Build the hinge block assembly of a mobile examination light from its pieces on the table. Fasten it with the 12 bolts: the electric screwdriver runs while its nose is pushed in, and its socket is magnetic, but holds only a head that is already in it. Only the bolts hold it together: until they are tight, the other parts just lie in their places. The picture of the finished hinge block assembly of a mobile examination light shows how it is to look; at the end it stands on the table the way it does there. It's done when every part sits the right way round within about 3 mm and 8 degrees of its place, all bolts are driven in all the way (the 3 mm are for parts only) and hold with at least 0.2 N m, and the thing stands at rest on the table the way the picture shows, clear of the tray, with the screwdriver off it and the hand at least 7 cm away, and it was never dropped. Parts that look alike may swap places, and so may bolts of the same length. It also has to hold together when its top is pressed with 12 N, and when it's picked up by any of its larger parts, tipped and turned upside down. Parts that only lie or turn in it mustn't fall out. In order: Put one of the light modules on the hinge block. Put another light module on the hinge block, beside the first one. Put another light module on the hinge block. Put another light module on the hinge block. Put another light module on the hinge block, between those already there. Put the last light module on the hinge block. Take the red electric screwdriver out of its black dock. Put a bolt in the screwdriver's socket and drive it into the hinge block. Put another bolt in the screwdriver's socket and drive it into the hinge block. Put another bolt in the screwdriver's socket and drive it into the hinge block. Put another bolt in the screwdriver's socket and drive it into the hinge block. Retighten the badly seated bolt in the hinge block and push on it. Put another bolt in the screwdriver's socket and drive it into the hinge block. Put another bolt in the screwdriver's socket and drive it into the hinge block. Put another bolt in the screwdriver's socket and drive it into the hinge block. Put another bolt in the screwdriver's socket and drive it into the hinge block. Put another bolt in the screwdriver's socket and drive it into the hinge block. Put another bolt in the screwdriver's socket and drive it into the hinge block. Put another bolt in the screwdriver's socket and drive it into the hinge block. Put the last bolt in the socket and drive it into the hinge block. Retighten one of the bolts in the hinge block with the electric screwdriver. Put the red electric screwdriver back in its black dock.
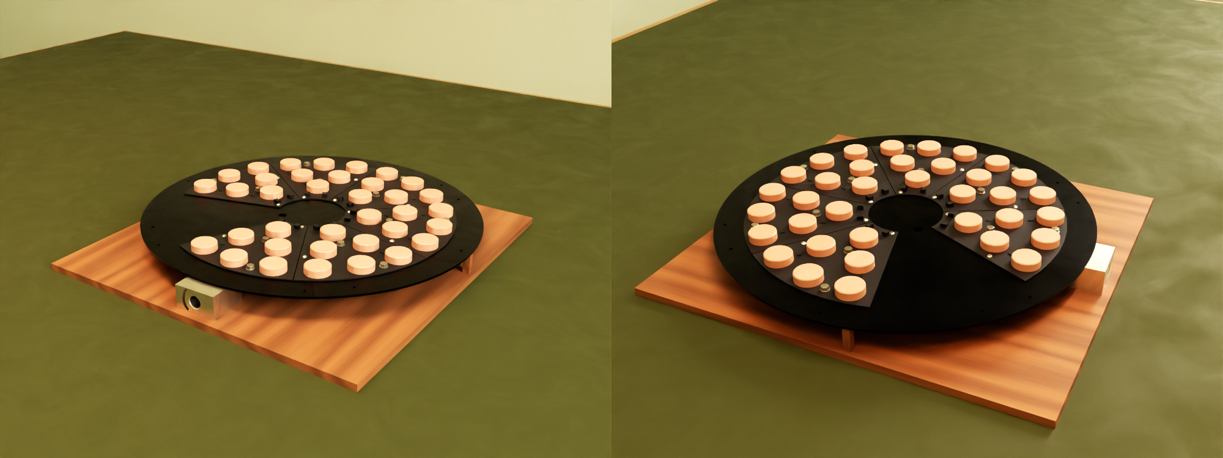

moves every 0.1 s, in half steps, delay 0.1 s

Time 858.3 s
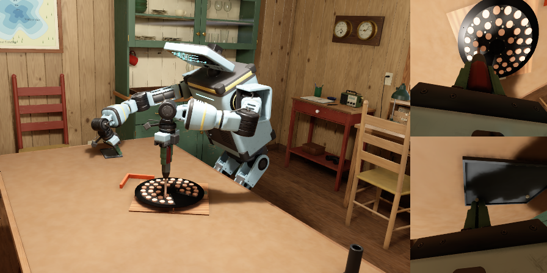C517 R393684734538585537430500572003e414618775 L466641596500600499547501588032e542597604

hold
L500510497
hold
hold
R502504499500500500495 L500510500
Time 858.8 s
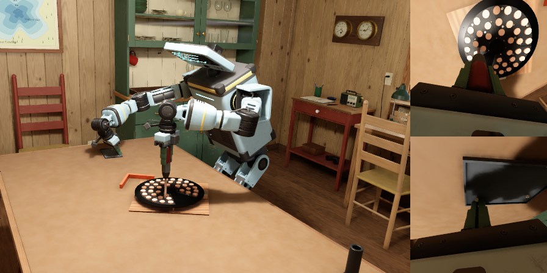C517 R393684734538585537430500572003e414618775 L466641596500600500547500588032e542597604

hold
hold
hold
hold
hold
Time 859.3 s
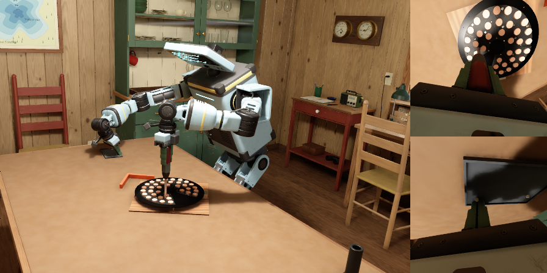C517 R393684734538585537430500572002e414618775 L466641596500600500547500589032e542597604

L502510499
hold
R500502500 L502512499
R500494500
R500482500
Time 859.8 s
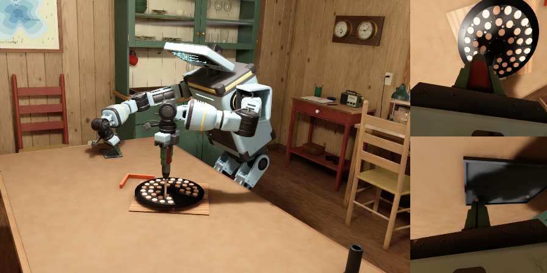C517 R393684734538585537430500572002e413618775 L466642596500600500547500588032e542597604

R499474498e492478507
R499474498
R500484500
hold
R500500500
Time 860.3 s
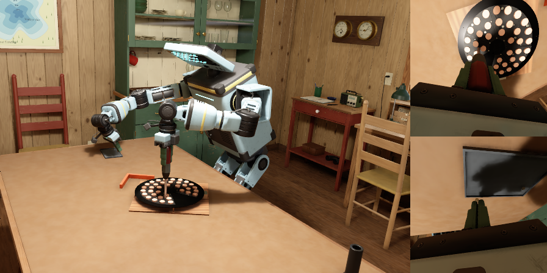C517 R393679734538585537430500572002e412615777 L466641596500600500547500588032e542597604

hold
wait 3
L500508500500496500500
L500506500500490500500
L499502498500484500500
L499500498502478499500
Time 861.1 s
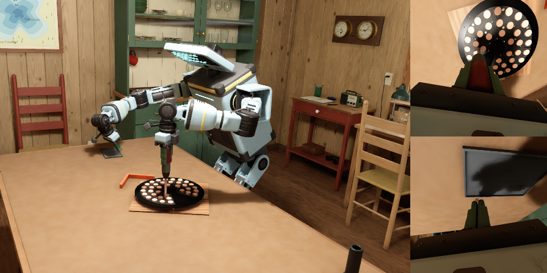C517 R393679734538585537430500572002e412615776 L466641596500600500541500591032e542597604

L500498500500468500500
L500498500500456500500
L502496499500448500500
L500494500500444500500
R500500500 L500492500500450500500
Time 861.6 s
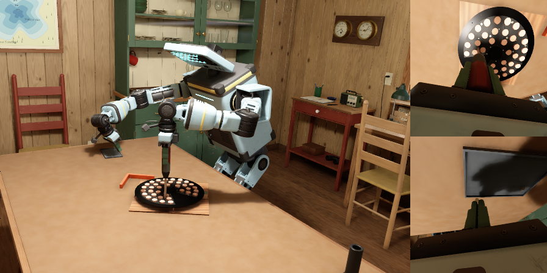C517 R393679734538585537430500572002e412615776 L466641596500600500500500600032e542597604

L500490500500460500500
L500490500499474498500
L501492502497488500500
hold
hold
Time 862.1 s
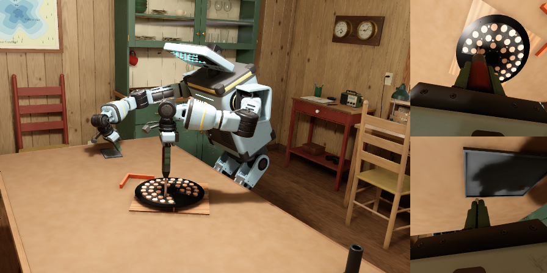C517 R393679733538585537430500572002e412615776 L466640596500600500479501598032e542597604

hold
hold
hold
hold
hold
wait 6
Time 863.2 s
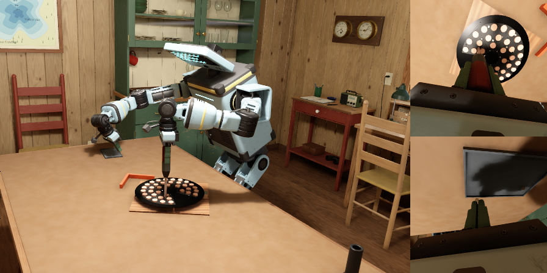C517 R393679734538585537430500572002e412615776 L466640596500600499479501598032e542597604

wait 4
R500496500
R502488499e497484503 L500494500
R506476495496496498500 L500490500
R516468488488490495500e492474518 L500484500
R530466479478484490500 L498480501
R545470463467474486500 L500476503
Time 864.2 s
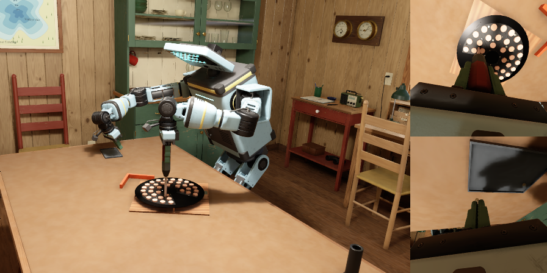C517 R395674732538586534427506568002e410609780 L466638596500600499479501598032e541596604

R557478453456464483500 L500474506
R566484448450458482500 L497472518501502502500
R569488445447458485500 L495472536
R570488444444456488500 L493470559503502503500e496484501
R570488444444456491500 L490468577504504505500
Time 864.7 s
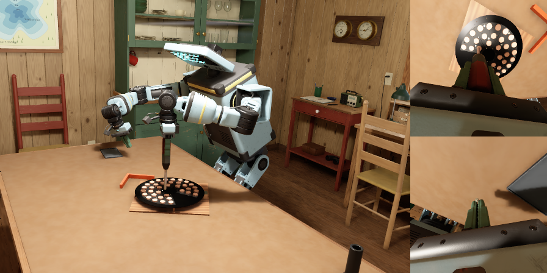C517 R412668718542590509412539527002e410612787 L466631601499600500480500598032e540593604

R570488444442456495500 L490470589504506505500
R570490444442456497500 L488474596505506503500
R569488442443456502500 L488470598505506503500
R571486441443456505500 L489470600504506505500
R571486441443458507500 L490470599504506505500
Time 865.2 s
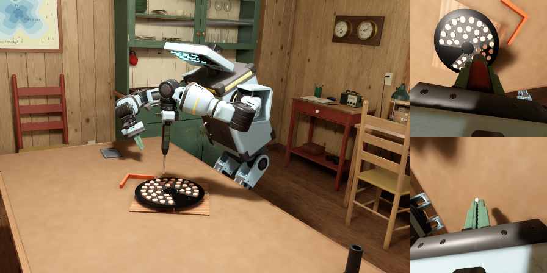C517 R431665702546587480414537465002e412619790 L463623627496600504485495599032e535591605

R568486444444462509500 L488470598504506505500
R559488452450466509500 L488472598504506505500e458480516
R548488461458474510500 L488472598504506505500
R536492471470482508500 L488470598504506505500
R520492483481490506500 L488468598504506505500
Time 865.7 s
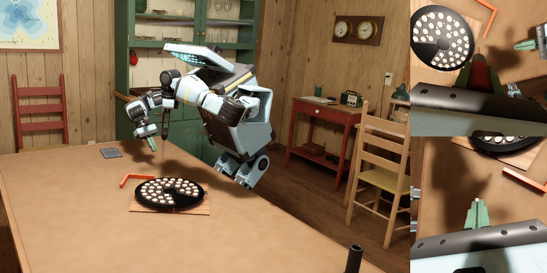C517 R447661688548576457429505429002e414627788 L459616654492599507491492599032e523587610

R508500493 L488476596504506505500
R502500499 L488480587504506505500
R500502500500500500500 L491492572504504505500
L492506552
R500500500 L494518529501502502500
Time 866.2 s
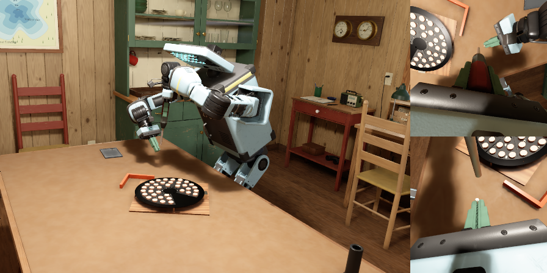C517 R449661686548575454432499427002e415628788 L457611677488599511496489599032e511584618

L495522515
L497518505
L498512501
hold
hold
